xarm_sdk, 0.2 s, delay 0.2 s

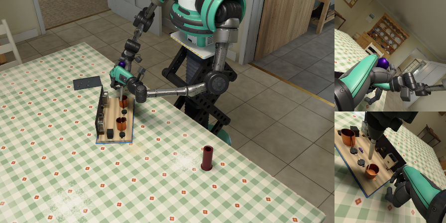R 401 -87 62, -5 10 -99, 100 -7 -6, 4, tips 17 33 106, 18 61 108, 7 43 74, -10 40 66, -21 39 59. L 393 -35 246, -61 -79 1, -77 59 -24, 0, tips 35 -64 103, 20 -37 69, 6 -35 69, -9 -31 65, -21 -29 63. Base. Camera 989 1219 1069, -43 -64 -63, -83 56 -1
right.set_servo_cartesian([400.9, -86.6, 62.3, -176.8, -5.8, 85.5])
right.set_gripper_position(36)
right.move_thumb(17.4, 33.0, 106.4)
right.move_index(18.2, 60.8, 107.5)
right.move_middle(6.5, 43.2, 74.2)
right.move_ring(-9.7, 40.4, 65.8)
right.move_little(-21.3, 39.2, 59.3)
left.set_servo_cartesian([393.0, -34.5, 245.7, -86.5, -76.2, 139.1])
left.set_gripper_position(0)
left.move_thumb(35.5, -63.6, 102.7)
left.move_index(19.8, -36.8, 69.1)
left.move_middle(5.5, -35.5, 69.0)
left.move_ring(-9.0, -31.2, 65.1)
left.move_little(-21.4, -29.5, 63.0)
base.move(0.0, 0.0, 0.0)

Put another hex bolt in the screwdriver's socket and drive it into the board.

right.set_servo_cartesian([395.4, -74.1, 65.3, -180.4, 0.3, 75.1])
right.set_gripper_position(39)
right.move_index(18.1, 60.6, 107.4)
right.move_middle(5.7, 43.1, 74.5)
right.move_ring(-9.8, 40.4, 65.9)
right.move_little(-21.2, 39.2, 59.3)
left.set_servo_cartesian([412.9, -29.2, 219.0, -59.7, -80.9, 119.2])
left.move_thumb(34.2, -64.9, 102.0)
left.move_index(21.2, -45.9, 55.3)
left.move_middle(5.4, -42.5, 57.2)
left.move_ring(-10.0, -41.1, 52.1)
left.move_little(-21.7, -39.4, 48.0)
